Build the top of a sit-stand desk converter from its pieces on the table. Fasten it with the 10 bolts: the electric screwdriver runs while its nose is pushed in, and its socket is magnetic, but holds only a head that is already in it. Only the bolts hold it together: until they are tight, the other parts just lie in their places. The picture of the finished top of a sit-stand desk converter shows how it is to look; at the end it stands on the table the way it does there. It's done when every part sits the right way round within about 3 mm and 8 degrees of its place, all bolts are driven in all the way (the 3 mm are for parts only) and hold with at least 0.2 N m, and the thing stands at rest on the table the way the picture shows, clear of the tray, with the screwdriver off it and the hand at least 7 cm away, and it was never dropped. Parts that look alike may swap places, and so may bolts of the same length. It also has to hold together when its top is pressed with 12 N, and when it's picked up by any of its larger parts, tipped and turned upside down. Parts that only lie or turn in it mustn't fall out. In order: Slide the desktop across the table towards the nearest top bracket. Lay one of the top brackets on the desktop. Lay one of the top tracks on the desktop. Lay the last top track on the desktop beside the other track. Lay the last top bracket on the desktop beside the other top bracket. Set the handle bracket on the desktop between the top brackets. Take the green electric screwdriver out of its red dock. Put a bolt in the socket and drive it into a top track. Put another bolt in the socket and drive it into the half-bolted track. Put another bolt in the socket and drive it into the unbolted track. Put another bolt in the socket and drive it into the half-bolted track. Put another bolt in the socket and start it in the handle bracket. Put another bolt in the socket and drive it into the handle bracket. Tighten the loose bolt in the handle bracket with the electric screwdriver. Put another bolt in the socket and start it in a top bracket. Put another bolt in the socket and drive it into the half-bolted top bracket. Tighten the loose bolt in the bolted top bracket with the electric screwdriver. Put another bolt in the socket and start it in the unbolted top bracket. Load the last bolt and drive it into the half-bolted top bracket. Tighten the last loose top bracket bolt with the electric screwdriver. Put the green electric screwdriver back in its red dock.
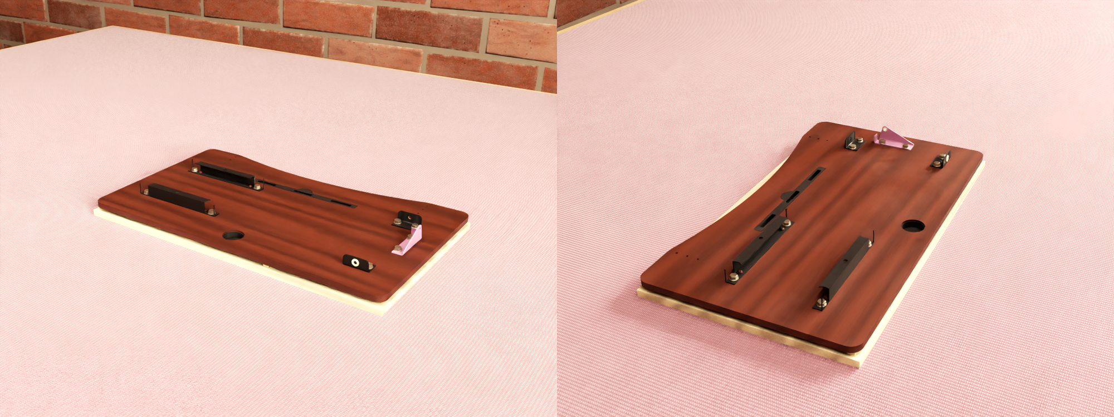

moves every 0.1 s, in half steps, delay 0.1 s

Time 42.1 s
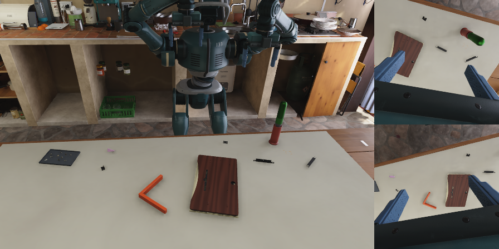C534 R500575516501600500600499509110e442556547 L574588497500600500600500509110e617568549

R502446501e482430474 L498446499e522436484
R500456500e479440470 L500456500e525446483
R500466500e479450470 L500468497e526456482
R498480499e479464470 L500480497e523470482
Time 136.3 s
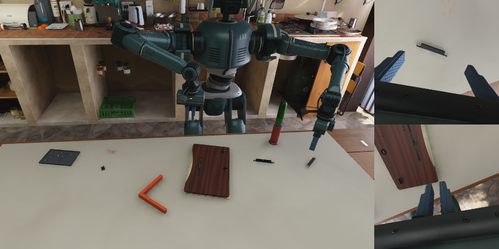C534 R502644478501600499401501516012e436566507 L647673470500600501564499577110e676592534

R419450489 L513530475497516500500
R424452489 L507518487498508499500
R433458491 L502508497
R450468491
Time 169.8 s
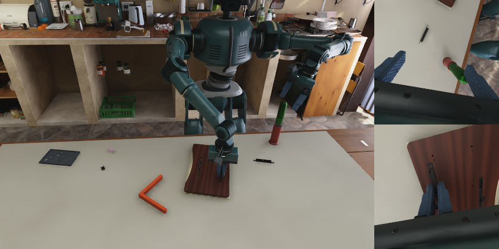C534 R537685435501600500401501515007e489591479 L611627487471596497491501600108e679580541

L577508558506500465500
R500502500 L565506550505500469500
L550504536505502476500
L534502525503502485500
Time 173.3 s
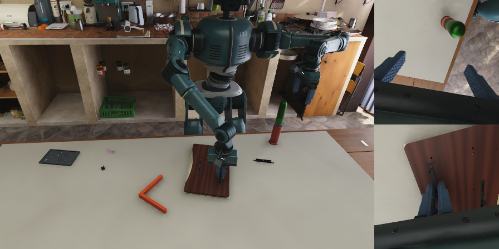C534 R537687434501600499401501515007e490593479 L630628500500600500491500600108e682581554

R498508496
R498508496
R500510497
R500510497
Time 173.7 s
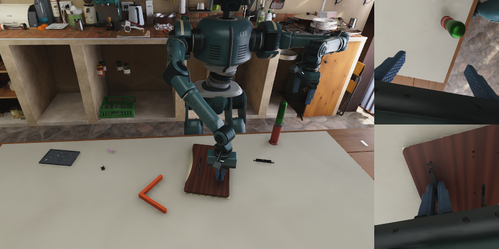C534 R536689433501600500401501515007e491595479 L630628500500600500491500600108e682581554

R500510497
R500510497
R500510497
R500508497
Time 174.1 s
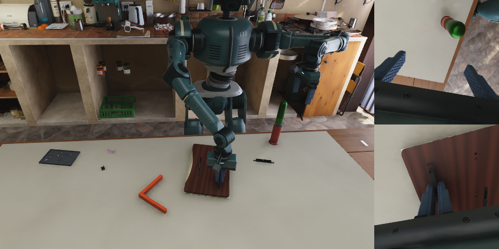C534 R536691433501600500401501515007e492597480 L630628500500600500491500600108e682581554

R500506500
R500506500
R500508500
R500500500
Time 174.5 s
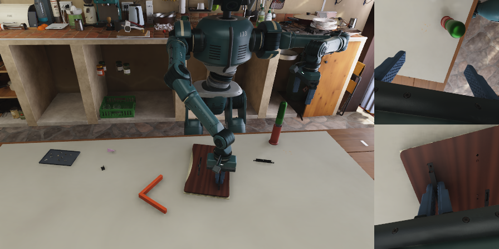C534 R536693433501600500401501515007e492598480 L630628500500600500491500600108e682581554

hold
hold
hold
hold
hold
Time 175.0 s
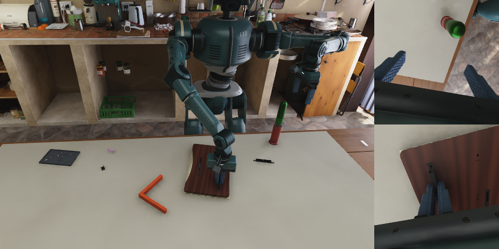C534 R536693433501600500401501515007e492598480 L630628500500600500491500600108e682581554

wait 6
R500500500502500501512
hold
hold
hold
R500494500
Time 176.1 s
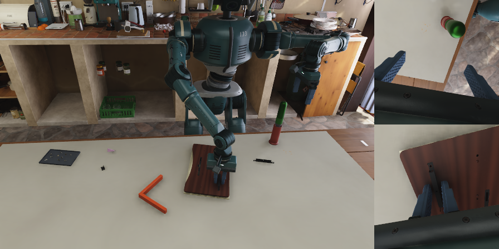C534 R536692433500600500401500515019e493598480 L630628500500600500491500600108e682581554

R500476500
R500462497
R498462496
R498474499
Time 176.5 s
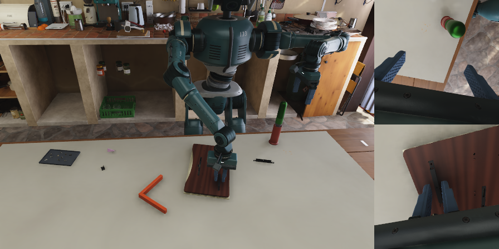C534 R536688432500600500401500515019e491595479 L630628500500600500491500600108e682581554

R499486502
R499496502
hold
hold
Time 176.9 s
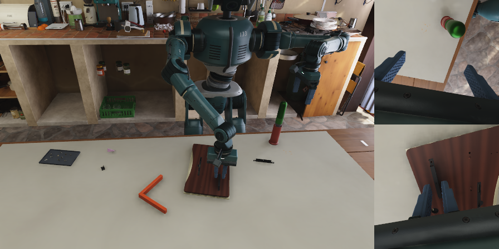C534 R536685432500600500401500515019e490592479 L630628500500600500491500600108e682581554

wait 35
R500498500
R501484498 L493502493500510500500
R500466500 L483506483500524500500
R485446511 L471512472500542500500
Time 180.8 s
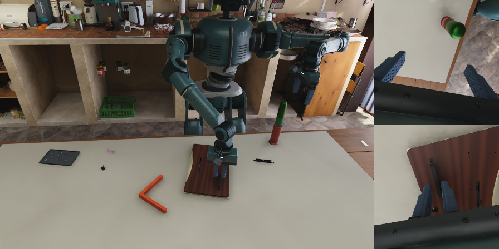C534 R536682432500600500401500515019e490592479 L629629499500600500496500600108e682581553

R466432527 L461516465500556500500
R447432539 L455518463500562500500
R439440547 L457518461500564500500
R435444549500502500500 L457522461500564500500
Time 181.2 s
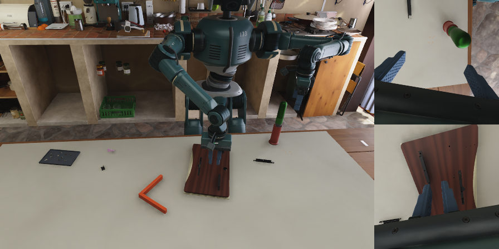C534 R528669438500600500401501515019e478580480 L621632492500600500536500593108e679581541

R435442552 L455526463500562500500e475500442
R437440553e413464538 L455538463499562502500
R435436552 L457552461499564502500
R435436549 L458568460500562500500
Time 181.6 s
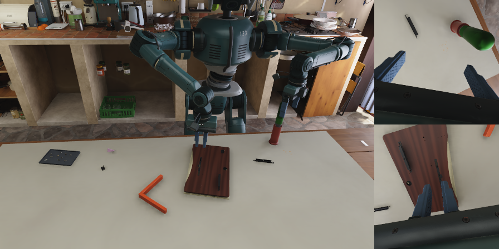C534 R514656449501600499401501516019e460569487 L611639484500600500575500567108e673581528

R434438551 L459578461498558499500
R431444554 L463584463497556500500
R429446557e420502570 L463586466499554502500
R426444555 L462584467500552500500
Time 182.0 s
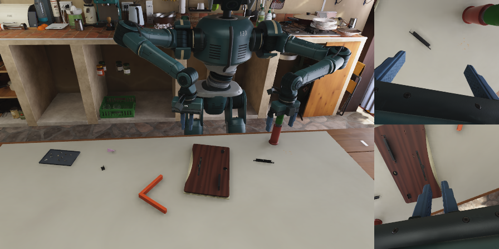C534 R500643460501600499401501516019e443563499 L603656476500600500596500529108e665588517

R424444546 L463580469500550500500
R434446544 L468570472497544500500e462526467
R445452539 L474558478497536500500
R461464531 L479540485500526500500
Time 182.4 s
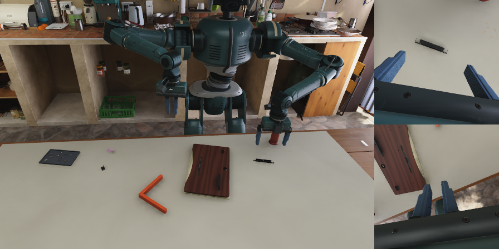C534 R486631470501600499401501516019e428565515 L595673469500600500600500494108e656596509

R475478521 L486528492500518500500
R487492511 L494516495
hold
L501500498500500500500
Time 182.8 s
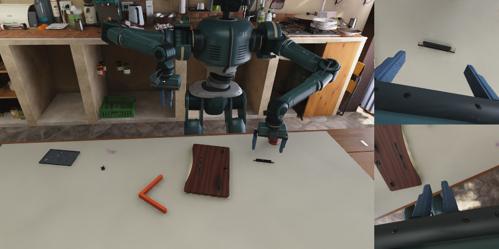C534 R481627474501600499401501516019e423568523 L592678468500600500599500483108e652599506

R500500500
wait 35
L499506502
L501520506
L500538510
